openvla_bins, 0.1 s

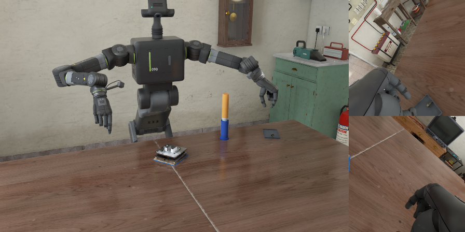R -290 55 1436, 3 94 34, 33 31 -89, 30, tips 16 16 124, 15 78 125, 6 44 74, -10 40 66, -22 39 59. L 467 -54 1630, 3 93 37, -94 -10 33, 7, tips 15 -31 124, 16 -63 125, 6 -43 74, -10 -40 66, -21 -39 60. Base. Camera 671, -2 -94 -33

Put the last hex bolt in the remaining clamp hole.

128 128 128 128 128 128 81 128 128 128 128 128 128 128 128 128 128 128 128 128 128 128 134 138 134 127 125 126 20 128 128 128 128 128 128 128 128 128 128 128 128 128 128 128 128 128 128
